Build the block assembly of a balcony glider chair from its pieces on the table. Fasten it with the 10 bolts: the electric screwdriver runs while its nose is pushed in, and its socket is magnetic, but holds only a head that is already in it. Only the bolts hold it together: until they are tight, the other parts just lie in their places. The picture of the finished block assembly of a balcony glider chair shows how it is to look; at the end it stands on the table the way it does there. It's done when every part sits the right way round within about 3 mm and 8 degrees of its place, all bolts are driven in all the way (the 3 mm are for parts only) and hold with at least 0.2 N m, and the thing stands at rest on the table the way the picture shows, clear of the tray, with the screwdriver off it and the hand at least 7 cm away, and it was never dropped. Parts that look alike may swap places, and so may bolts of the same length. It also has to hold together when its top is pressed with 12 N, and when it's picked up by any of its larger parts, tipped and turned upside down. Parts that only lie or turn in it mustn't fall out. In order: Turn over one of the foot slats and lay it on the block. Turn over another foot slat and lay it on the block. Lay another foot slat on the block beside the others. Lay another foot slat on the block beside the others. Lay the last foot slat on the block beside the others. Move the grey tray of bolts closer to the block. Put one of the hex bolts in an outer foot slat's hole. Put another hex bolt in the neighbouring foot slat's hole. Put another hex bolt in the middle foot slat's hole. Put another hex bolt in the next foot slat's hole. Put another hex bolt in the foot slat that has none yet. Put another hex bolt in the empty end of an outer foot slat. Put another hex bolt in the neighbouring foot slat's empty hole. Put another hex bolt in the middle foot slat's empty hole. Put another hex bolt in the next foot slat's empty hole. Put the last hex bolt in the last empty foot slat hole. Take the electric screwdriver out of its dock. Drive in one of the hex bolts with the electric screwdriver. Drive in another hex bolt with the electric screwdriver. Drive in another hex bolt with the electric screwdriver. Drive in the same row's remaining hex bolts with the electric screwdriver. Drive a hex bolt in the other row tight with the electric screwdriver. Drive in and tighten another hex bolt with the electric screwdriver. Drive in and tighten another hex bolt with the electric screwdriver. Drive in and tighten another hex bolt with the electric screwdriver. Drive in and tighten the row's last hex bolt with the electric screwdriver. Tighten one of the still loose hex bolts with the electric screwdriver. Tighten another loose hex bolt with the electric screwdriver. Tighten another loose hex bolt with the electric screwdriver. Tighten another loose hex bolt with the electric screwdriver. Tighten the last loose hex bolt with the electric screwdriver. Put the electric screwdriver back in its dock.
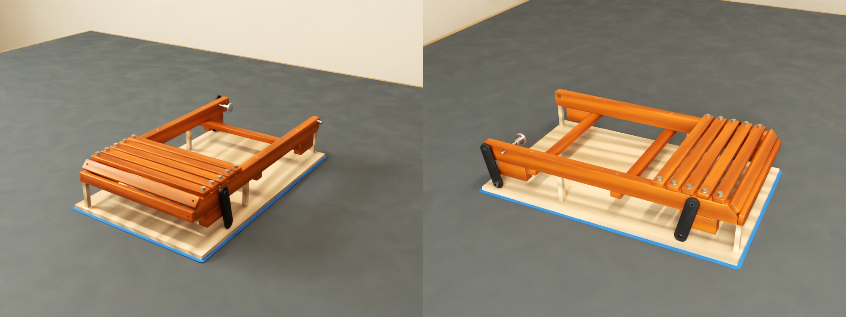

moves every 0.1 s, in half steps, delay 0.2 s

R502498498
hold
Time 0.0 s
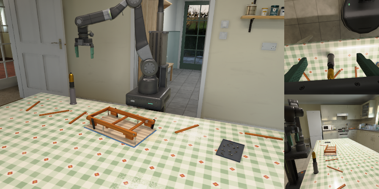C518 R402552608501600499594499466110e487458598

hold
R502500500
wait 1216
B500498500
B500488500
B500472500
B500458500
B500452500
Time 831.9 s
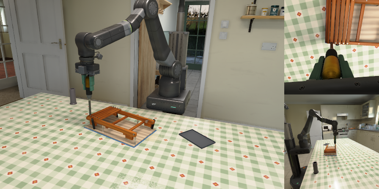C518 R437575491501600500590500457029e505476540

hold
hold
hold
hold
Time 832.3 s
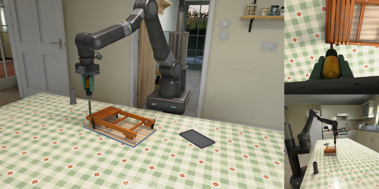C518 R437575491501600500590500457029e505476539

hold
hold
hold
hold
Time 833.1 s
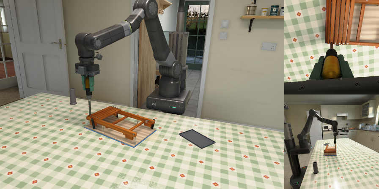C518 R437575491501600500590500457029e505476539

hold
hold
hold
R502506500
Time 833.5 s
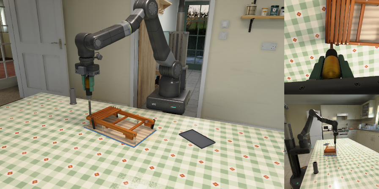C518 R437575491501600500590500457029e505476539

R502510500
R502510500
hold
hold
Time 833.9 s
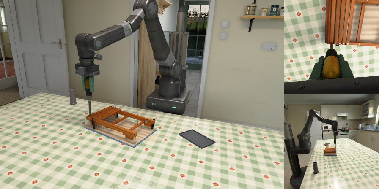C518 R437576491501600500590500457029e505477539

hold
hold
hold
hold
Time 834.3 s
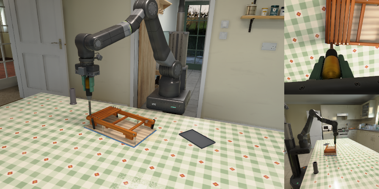C518 R437576491501600500590500457029e505477539

hold
hold
hold
hold
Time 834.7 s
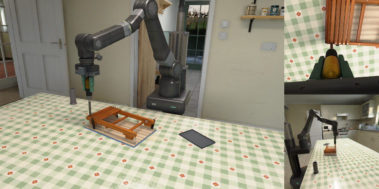C518 R437576491501600500590500457029e505477539

hold
hold
hold
hold
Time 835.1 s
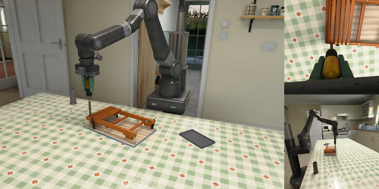C518 R437576491501600500590500457029e505477539

hold
hold
hold
hold
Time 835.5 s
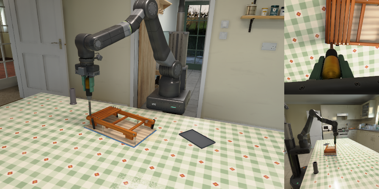C518 R437576491501600500590500457029e505477539

hold
hold
hold
hold
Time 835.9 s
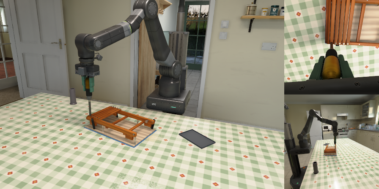C518 R437576491501600500590500457029e505477539

hold
hold
hold
hold
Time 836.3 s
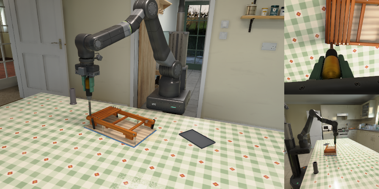C518 R437576491501600500591500458029e505477539

hold
hold
hold
hold
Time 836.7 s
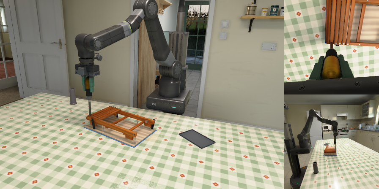C518 R437576491501600500591500458029e505477539

hold
hold
hold
hold
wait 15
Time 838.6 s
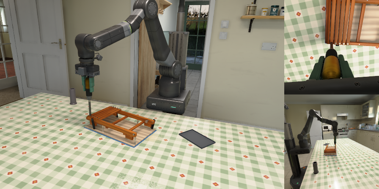C518 R437576491501600500590500457029e505477539

hold
hold
hold
hold
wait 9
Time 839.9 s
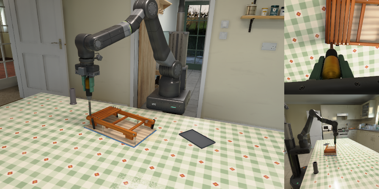C518 R437576491501600500590500457029e505477539

hold
hold
hold
hold
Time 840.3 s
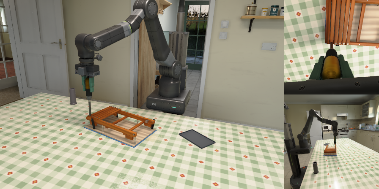C518 R437576491501600500590500457029e505477539

hold
hold
hold
hold
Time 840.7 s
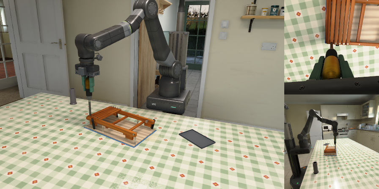C518 R437576491501600500590500457029e505477539

hold
hold
hold
hold
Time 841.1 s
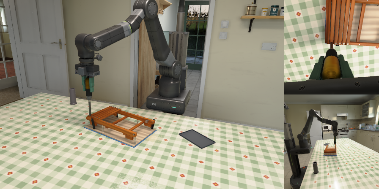C518 R437576491501600500590500457029e505477539

hold
hold
hold
hold
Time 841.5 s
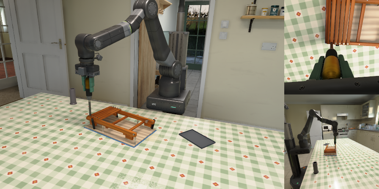C518 R437576491501600500590500457029e505477539

hold
hold
hold
hold
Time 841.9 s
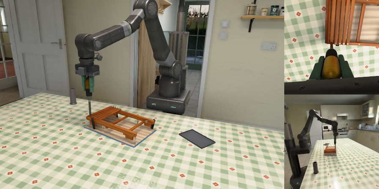C518 R437576491501600500590500457029e505477539

hold
hold
hold
hold
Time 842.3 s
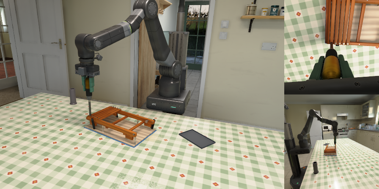C518 R437576491501600500590500457029e505477539

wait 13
R502496500
R502484502
R507478511
R517470524498502500500
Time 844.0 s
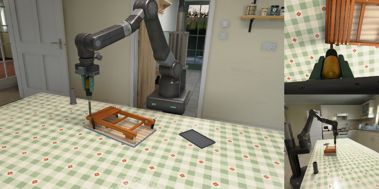C518 R437575491501600500590499457029e505476540

R533476546498506500500
R547488568500510500500
R557490583500512500500
R561488585500512500500
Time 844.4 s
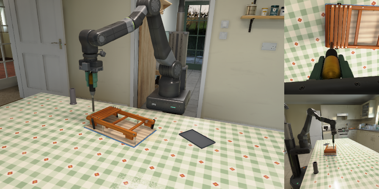C518 R443571500501600499589499454029e511470547

R557488583502510500500
R551492578502510500500
R538502557
R522512533500504500500
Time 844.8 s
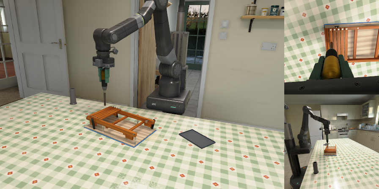C518 R454570518500600499585499447029e522462560

R511512513
hold
hold
hold
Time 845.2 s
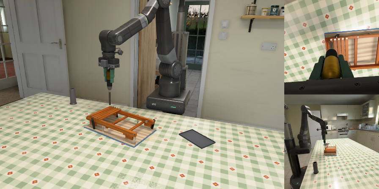C518 R457572522500600499584499445029e524461562

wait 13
R502498502
R505500509
R507502513
R509504513
R507506509
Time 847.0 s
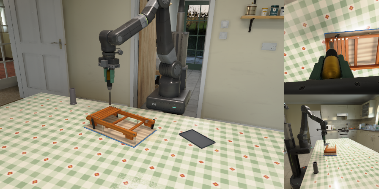C518 R458572523500600499584499445029e524461562

R506504505
R502502502
hold
R502498500
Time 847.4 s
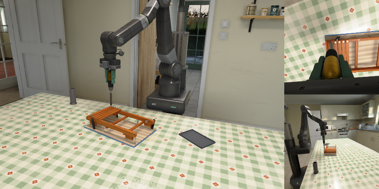C518 R458574525500600499584499445029e524461563

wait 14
R500500502
R500504502
R502506500
R502506500
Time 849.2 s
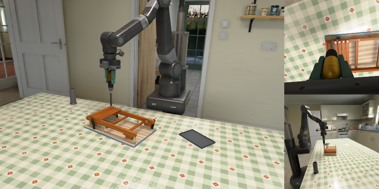C518 R458574525500600499584499445029e523461562

R502510500
R502512500
R502510500
R502508500
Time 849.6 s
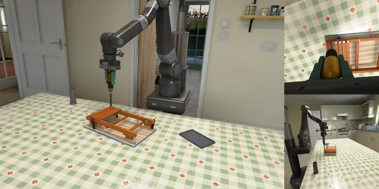C518 R458575525500600500584500445029e523461562

hold
hold
hold
hold
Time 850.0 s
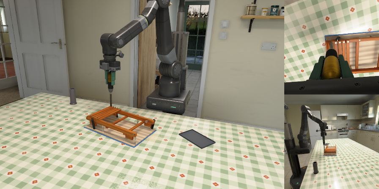C518 R458576525500600499584499445029e523461562

hold
hold
hold
hold
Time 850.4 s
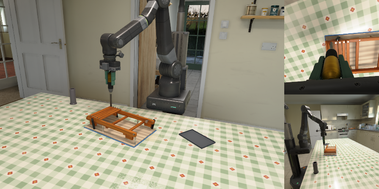C518 R458576524500600499584499445029e523461562

hold
hold
hold
hold
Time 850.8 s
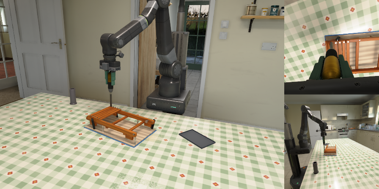C518 R458576524500600499584499445029e523461562

hold
hold
hold
hold
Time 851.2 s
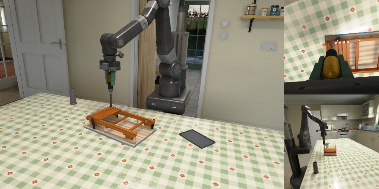C518 R458576524500600499584499446029e523461562

hold
hold
hold
hold
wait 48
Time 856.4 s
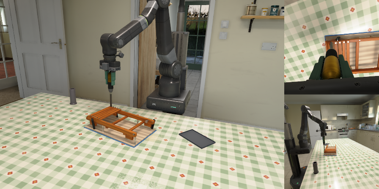C518 R458576525500600499584499445029e523461562

hold
hold
hold
hold
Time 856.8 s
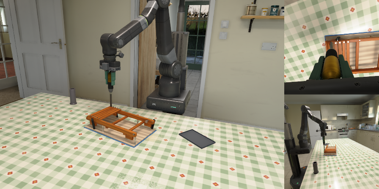C518 R458576525500600499584499445029e523461562

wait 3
R502496500
R502486500
R506480497
R513476493
R519486492
R519498492
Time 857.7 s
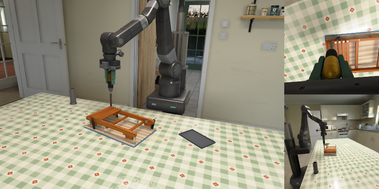C518 R459574524500600499584499445029e524461562

R513504493
R506504499
hold
R502500502
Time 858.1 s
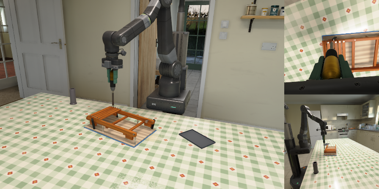C518 R462573522500600499584499445029e526460563

hold
hold
hold
hold
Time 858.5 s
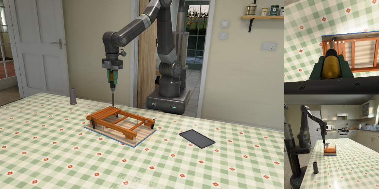C518 R462574522500600499584499445029e526460563

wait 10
R502500500
R502504498
R500508498
R500508500
R500512500
R502514500
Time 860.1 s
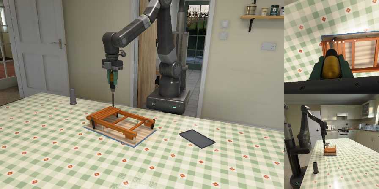C518 R462575522501600500584499445029e525461562

R502514500
hold
hold
hold
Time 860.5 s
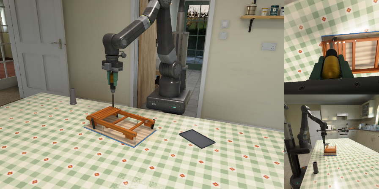C518 R462576522500600500584500445029e524461561

hold
hold
hold
hold
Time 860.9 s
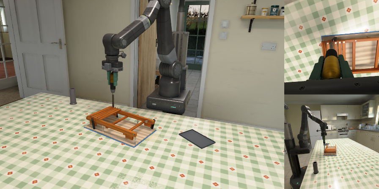C518 R462576522500600500584500445029e524461561

hold
hold
hold
hold
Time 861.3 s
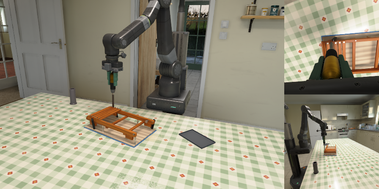C518 R462576522500600500584500445029e524461561

hold
hold
hold
hold
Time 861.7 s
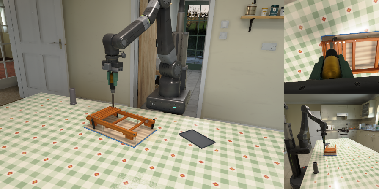C518 R462576522500600500584500445029e524461561

hold
hold
hold
hold
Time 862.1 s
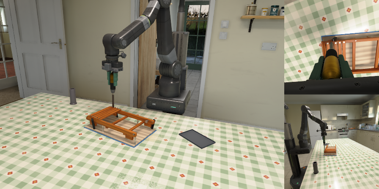C518 R462576522500600500584500445029e524461561

hold
hold
hold
hold
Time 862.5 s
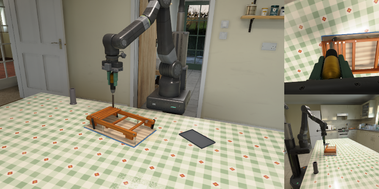C518 R462576522500600500584500446029e524461561

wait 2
R500502500
R502494500
R504486498
R508478497
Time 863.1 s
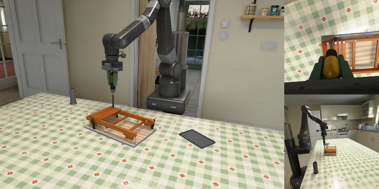C518 R462576522500600500584499445029e524461561

R515474494
R519488492
R517504492
R511506495
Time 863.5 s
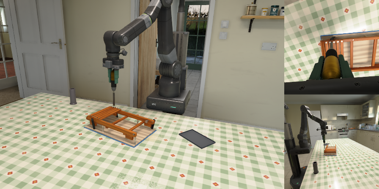C518 R464572521500600499584499445029e527460563

R504504500
hold
hold
hold
